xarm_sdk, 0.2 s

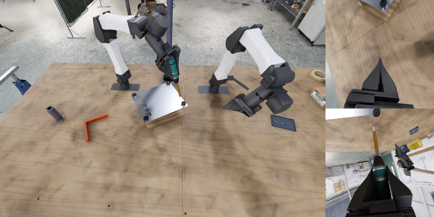R 266 42 281, 56 64 -53, -70 70 10, 33. L 339 283 162, 8 -53 -85, -75 53 -40, 0. Camera 806 51 719, -62 -8 -78, -8 100 -4
right.set_servo_cartesian([266.2, 42.3, 281.2, 169.4, 57.3, -143.9])
right.set_gripper_position(374)
left.set_servo_cartesian([339.2, 282.8, 162.4, -154.9, -20.8, -134.5])
left.set_gripper_position(0)

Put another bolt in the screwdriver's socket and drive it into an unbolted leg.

right.set_servo_cartesian([266.6, 58.8, 288.7, 174.4, 53.4, -134.5])
right.set_gripper_position(260)
left.set_servo_cartesian([338.9, 325.6, 153.4, -155.8, -15.3, -137.1])
